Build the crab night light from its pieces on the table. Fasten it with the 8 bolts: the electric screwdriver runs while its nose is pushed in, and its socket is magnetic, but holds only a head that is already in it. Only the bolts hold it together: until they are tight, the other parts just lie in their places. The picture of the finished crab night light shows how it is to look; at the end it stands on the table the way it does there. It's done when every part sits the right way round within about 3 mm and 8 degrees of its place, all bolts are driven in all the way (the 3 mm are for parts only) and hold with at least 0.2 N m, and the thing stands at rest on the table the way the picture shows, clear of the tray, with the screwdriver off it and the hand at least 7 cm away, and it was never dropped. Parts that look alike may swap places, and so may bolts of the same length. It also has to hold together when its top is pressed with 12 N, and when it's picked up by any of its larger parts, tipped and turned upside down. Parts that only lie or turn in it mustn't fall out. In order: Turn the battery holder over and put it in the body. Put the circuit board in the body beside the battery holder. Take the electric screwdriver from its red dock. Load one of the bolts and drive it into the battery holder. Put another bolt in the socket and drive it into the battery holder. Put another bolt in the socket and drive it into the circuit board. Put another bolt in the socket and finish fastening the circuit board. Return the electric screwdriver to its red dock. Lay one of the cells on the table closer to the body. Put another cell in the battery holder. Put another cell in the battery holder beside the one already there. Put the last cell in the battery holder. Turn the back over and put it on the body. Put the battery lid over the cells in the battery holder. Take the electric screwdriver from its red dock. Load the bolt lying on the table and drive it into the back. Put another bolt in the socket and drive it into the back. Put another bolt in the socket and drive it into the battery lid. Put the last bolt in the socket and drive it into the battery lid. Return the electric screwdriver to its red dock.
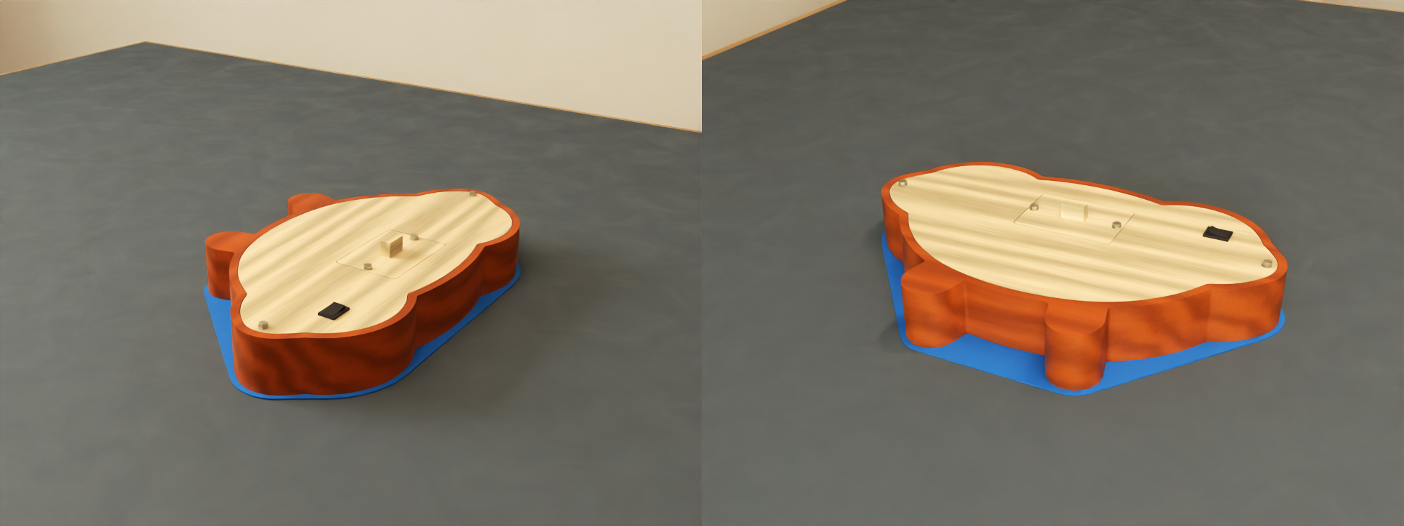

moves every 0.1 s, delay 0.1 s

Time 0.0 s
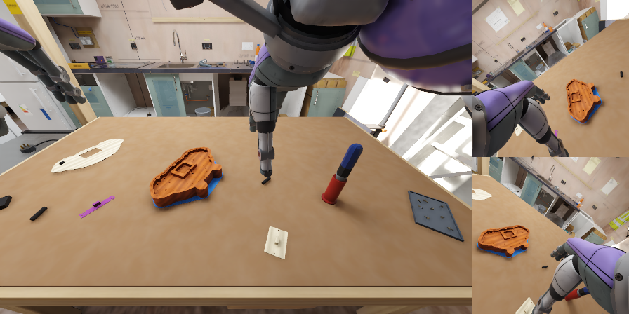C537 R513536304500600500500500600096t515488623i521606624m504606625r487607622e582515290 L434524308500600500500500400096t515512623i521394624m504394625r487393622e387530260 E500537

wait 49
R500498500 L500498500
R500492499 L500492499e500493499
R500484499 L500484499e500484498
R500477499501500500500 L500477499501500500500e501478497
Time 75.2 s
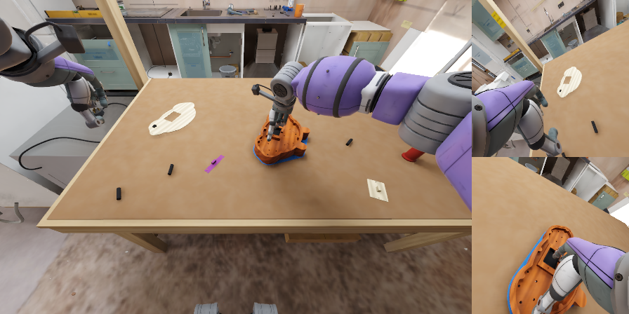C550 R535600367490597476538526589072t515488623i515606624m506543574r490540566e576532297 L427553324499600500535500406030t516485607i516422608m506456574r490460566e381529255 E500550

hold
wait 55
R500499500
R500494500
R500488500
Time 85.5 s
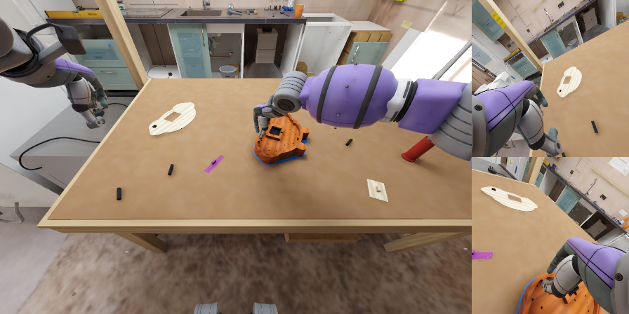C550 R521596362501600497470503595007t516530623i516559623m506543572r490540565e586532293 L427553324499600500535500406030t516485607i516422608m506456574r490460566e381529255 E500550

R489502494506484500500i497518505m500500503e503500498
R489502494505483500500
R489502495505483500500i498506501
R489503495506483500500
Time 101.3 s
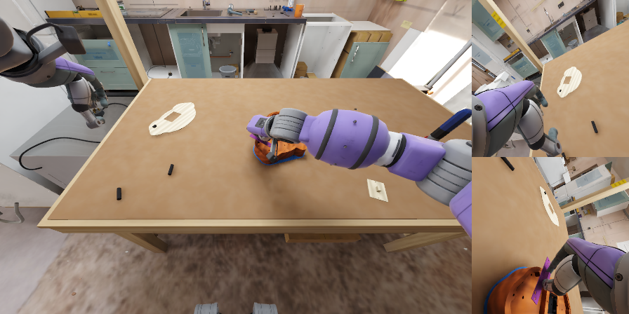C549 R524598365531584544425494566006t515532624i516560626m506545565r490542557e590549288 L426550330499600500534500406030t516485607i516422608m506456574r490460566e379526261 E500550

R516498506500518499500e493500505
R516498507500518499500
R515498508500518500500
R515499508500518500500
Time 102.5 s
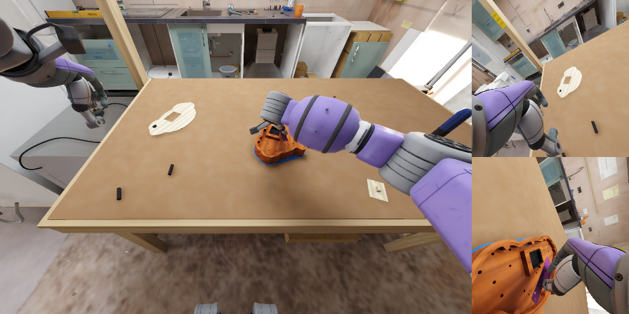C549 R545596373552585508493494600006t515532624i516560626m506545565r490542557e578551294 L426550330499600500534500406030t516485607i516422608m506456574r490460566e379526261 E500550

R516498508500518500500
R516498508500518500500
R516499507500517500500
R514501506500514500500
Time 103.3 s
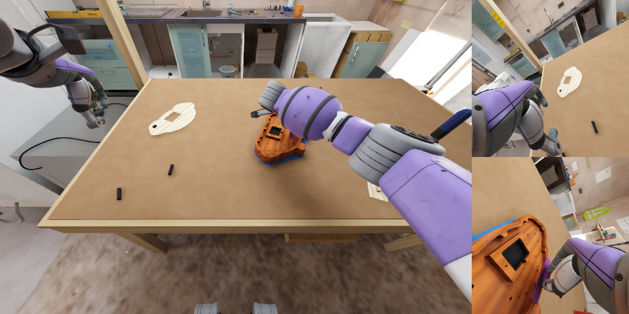C550 R557602374551585485535495594006t515532624i516560626m506545565r490542557e567553296 L427553324499600500535500406030t516485607i516422608m506456574r490460566e381529255 E500550

R500510500
hold
hold
hold
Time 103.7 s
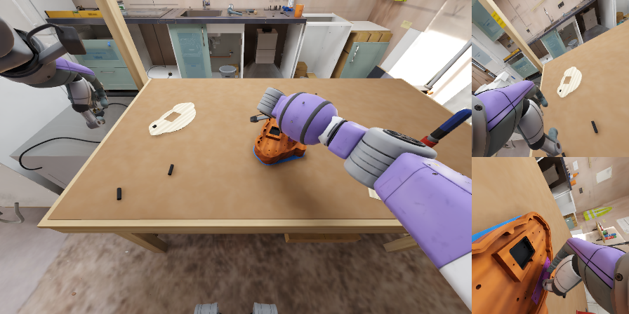C550 R557605374551584485535495593006t515532624i516560626m506545565r490542557e566555295 L427553324499600500535500406030t516485607i516422608m506456574r490460566e381529255 E500550

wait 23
R500501500
R500503500
R500504499500501500500
R500505500
R501505500
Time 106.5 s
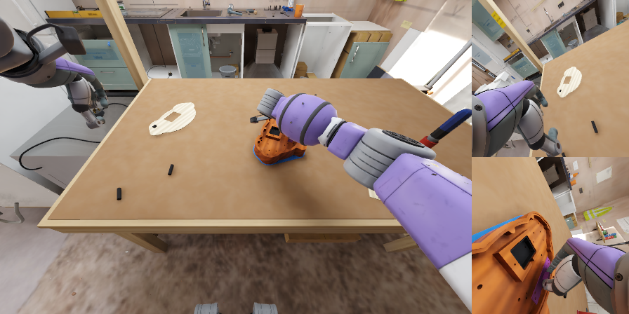C549 R557603377551585484537495593006t515532624i516560626m506545565r490542557e564552298 L426550330499600500534500406030t516485607i516422608m506456574r490460566e379526261 E500550

R501505500500500499500
R500505500
R500505500
R501504500
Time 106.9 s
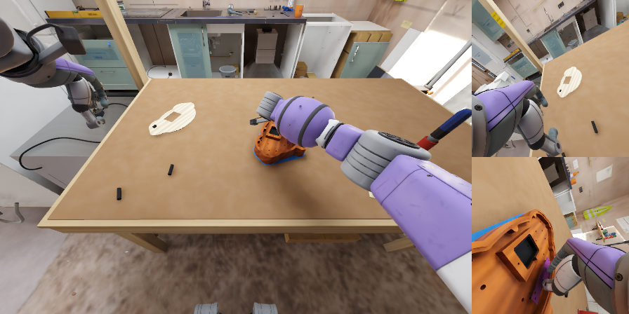C549 R557605377552584484537495593006t515532624i516560626m506545565r490542557e563553298 L426550330499600500534500406030t516485607i516422608m506456574r490460566e379526261 E500550

R501503500501501500500
R500502500
R500502500
R500502500
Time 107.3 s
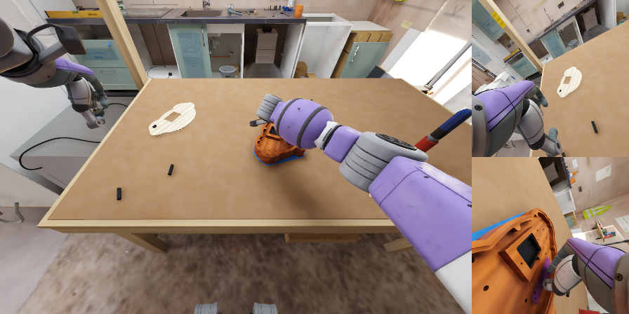C549 R557607377552584484538494592006t515532624i516560626m506545565r490542557e563554298 L426550330499600500534500406030t516485607i516422608m506456574r490460566e379526261 E500550

R500502500
hold
hold
hold
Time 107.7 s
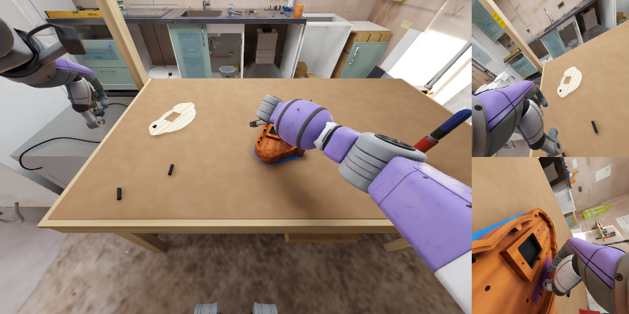C550 R558610374552584485537494593006t514531624i516560626m506545565r490542557e564557295 L427553324499600500535500406030t516485607i516422608m506456574r490460566e381529255 E500550

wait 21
R500501500500499500500
R499501500500498500500
R499501500500498500500
hold
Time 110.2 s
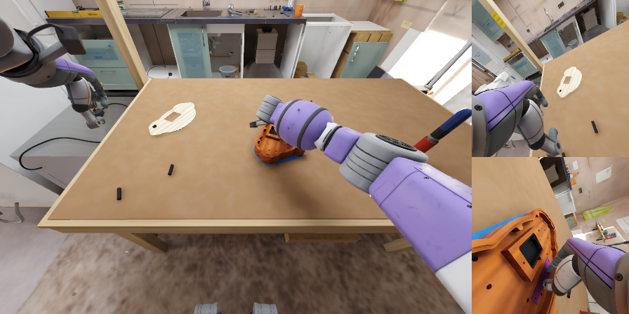C550 R557610374552584486535494593006t514532624i516560626m506545565r490542557e564557295 L427553324499600500535500406030t516485607i516422608m506456574r490460566e381529255 E500550

R500501500
Ri501495498
hold
hold
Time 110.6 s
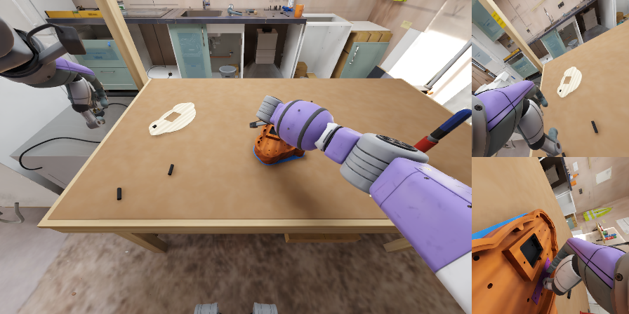C550 R557610374552584486535494594002t515534623i516557625m507545565r490542557e565557295 L427553324499600500535500406030t516485607i516422608m506456574r490460566e381529255 E500550

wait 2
Rt500502500i500498500
Rt501500500i500501500m500500501
Rt500499500i500501500
Rt500498500i500502500
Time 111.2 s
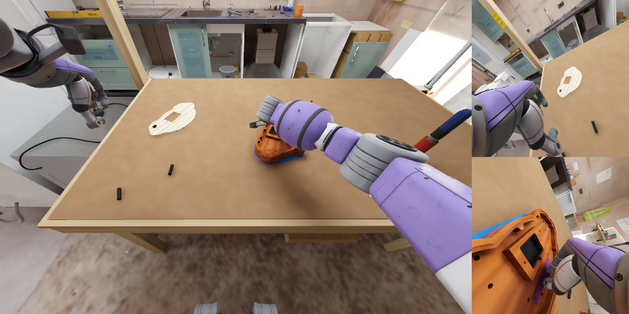C550 R557611374552584486535494594003t515534623i516558625m507545565r490542557e565558295 L427553324499600500535500406030t516485607i516422608m506456574r490460566e381529255 E500550

Rt500497500i500503500
Rt500496500i500503500
Rt500491501i499509500m500499502r500499502
Rt501484501i499513500m500499505r500499505
Rt501482501m500499505r500499506
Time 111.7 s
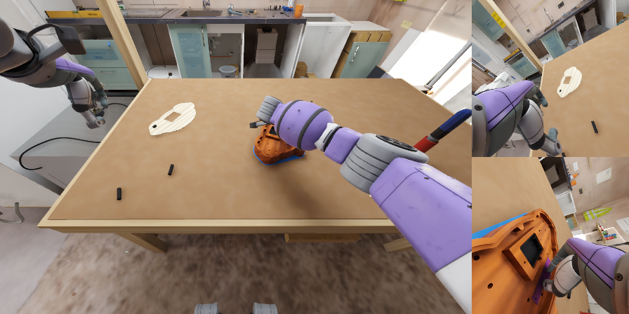C549 R557608377552584485536494593008t514531623i516562625m506545566r490542558e563555298 L426550330499600500534500406030t516485607i516422608m506456574r490460566e379526261 E500550

Rm500500505r500499506
Rt502490501m500500504
Rt503494501i500501501
Rt503496501r500500501
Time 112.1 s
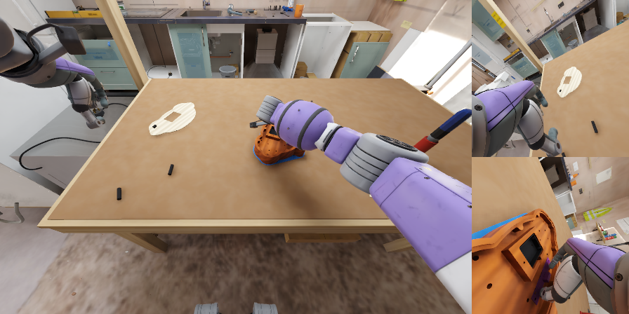C550 R557610374552584486535494594028t513516624i515573625m507544573r490540565e565557295 L427553324499600500535500406030t516485607i516422608m506456574r490460566e381529255 E500550

Rt504498500
hold
Rt504499500
Rt504500501
Rt504501501
hold
Rt505502500
Rt505502500
Rt505503500
hold
Rt506503500
Rt506504500
hold
Rt506505500
hold
Rt506505500
hold
Rt506506500
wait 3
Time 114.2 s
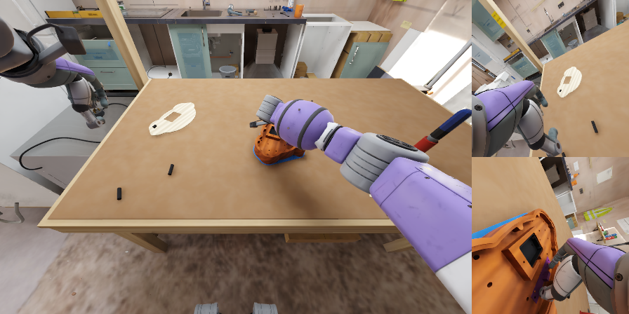C550 R557610374552584486535494594027t514517625i515574626m507544574r490540566e565557295 L427553324499600500535500406030t516485607i516422608m506456574r490460566e381529255 E500550

Rt506506499
hold
hold
hold
hold
Rt507504500
hold
Rt507503500
hold
hold
hold
hold
Rt507502500
hold
hold
hold
hold
hold
Rt507501500
hold
Rt506501500
hold
hold
hold
hold
hold
Rt506501500
hold
hold
hold
Rt506500500
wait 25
Rt507500501
hold
hold
R499503500500500500500
Rt506499500
hold
hold
hold
hold
Rt506499500
hold
hold
hold
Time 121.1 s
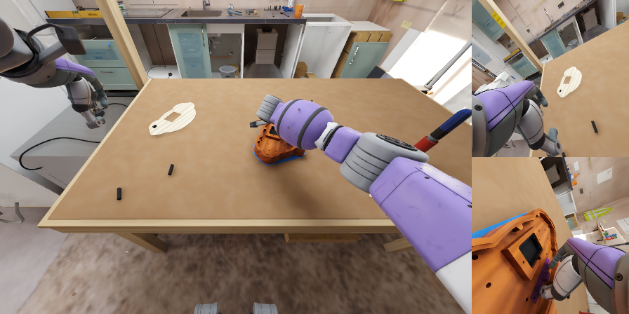C549 R557607377552584485536494593026t515518624i515574626m507544574r490540566e563554298 L426550330499600500534500406030t516485607i516422608m506456574r490460566e379526261 E500550

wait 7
R500499500
R500492500t506498500e504494502
R499485500t501504500i500494499
R499481500501500502500t496505500
R501483499502500505500t495505500i499494500
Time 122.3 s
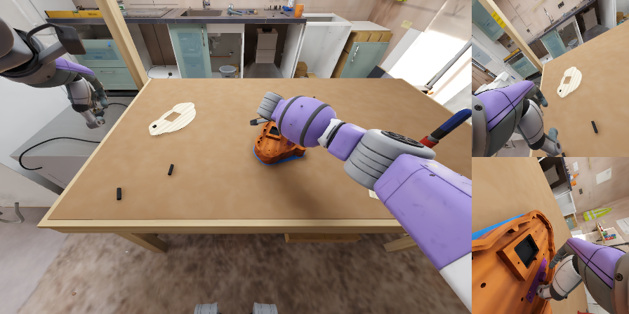C549 R557604377552584485536494593026t520518624i515573626m507544574r490540566e565552298 L426550330499600500534500406030t516485607i516422608m506456574r490460566e379526261 E500550

R502488499504501510500t497504500
R502492499506501514500t499504500
R502493499506501515500t500506499i501494499
R502493499506501516500t500502500i501500500
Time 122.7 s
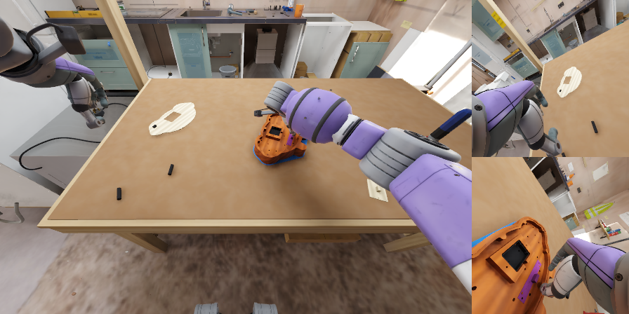C550 R557601373540591491536494593017t515524624i515568626m507544574r490540566e574554293 L427553324499600500535500406030t516485607i516422608m506456574r490460566e381529255 E500550

R502493499507501516500i500501500
R502493499507501516500
R502494498506501515500e521501488
R502497498505500513500
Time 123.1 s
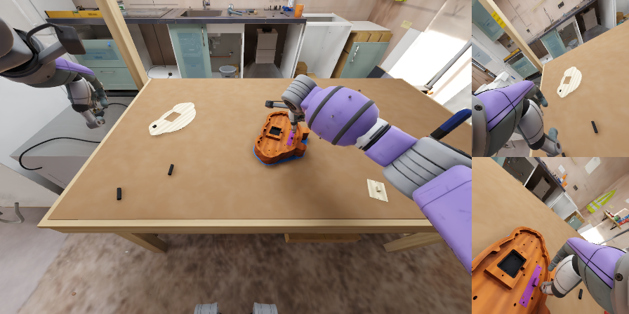C550 R557598373517599500539493592015t515526624i515567626m507544574r490540566e583556288 L427553324499600500535500406030t516485607i516422608m506456574r490460566e381529255 E500550

R502504498503500509500
R501510499502500505500
R500513500
R500512501
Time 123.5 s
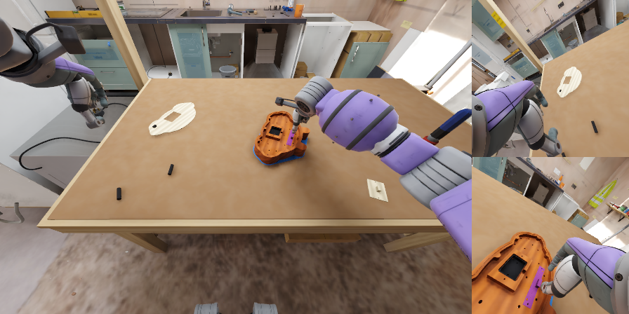C549 R557597376503600505541494591015t515526624i515567626m507544574r490540566e587554287 L426550330499600500534500406030t516485607i516422608m506456574r490460566e378526261 E500550

R500507500
hold
hold
hold
